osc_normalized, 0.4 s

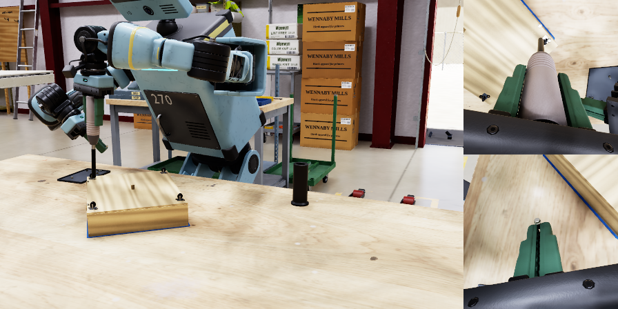R 407 -11 876, -35 61 -72, 87 50 0, 2. L 509 101 983, 1 -8 -100, -1 -100 8, 33. Base. Camera 1254 1145 1168, -77 -60 -22, -61 79 -1

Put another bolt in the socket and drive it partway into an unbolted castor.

[0.000, 0.000, 0.000, 0.000, 0.000, 0.000, 1.00, -0.001, -0.007, -0.014, 0.000, 0.000, 0.000, 0.99, 0.000, 0.000, 0.000]
